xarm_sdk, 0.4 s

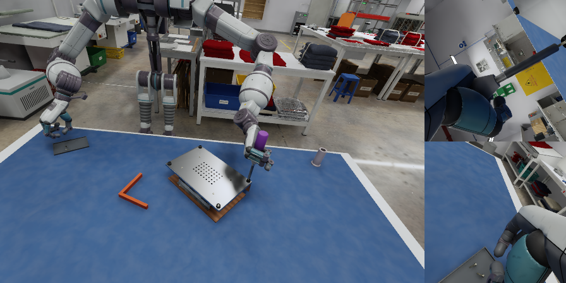R 567 -290 836, 0 0 -100, 88 -48 0, 1, tips 24 43 133, 27 74 136, 8 54 92. L 791 646 1001, 65 76 -3, -76 65 -8, 0, tips 48 -74 129, 29 -47 85, 8 -47 83. Base. Camera 1327 406 1461, -80 2 -60, -5 99 10
right.set_servo_cartesian([566.9, -290.5, 835.9, 179.9, 0.0, 61.5])
right.set_gripper_position(4)
right.move_thumb(24.4, 42.9, 133.1)
right.move_index(26.8, 73.8, 135.8)
right.move_middle(8.3, 54.0, 92.5)
left.set_servo_cartesian([791.3, 646.0, 1000.8, -110.8, 85.0, -61.6])
left.set_gripper_position(0)
left.move_thumb(47.9, -74.3, 129.2)
left.move_index(29.3, -47.1, 85.2)
left.move_middle(7.7, -47.0, 83.2)
base.move(0.0, 0.0, 0.0)

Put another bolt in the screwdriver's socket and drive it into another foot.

right.set_servo_cartesian([567.0, -290.5, 836.4, 180.0, 0.0, 61.5])
right.set_gripper_position(2)
right.move_thumb(24.4, 42.7, 133.1)
right.move_index(26.8, 73.7, 135.7)
right.move_middle(8.2, 54.1, 92.4)
left.set_servo_cartesian([792.2, 645.9, 1005.0, -108.9, 84.8, -59.6])
left.move_thumb(46.2, -77.9, 127.5)
left.move_index(30.9, -56.1, 71.2)
left.move_middle(7.6, -56.9, 73.0)
base.move(0.0, -0.1, 0.0)
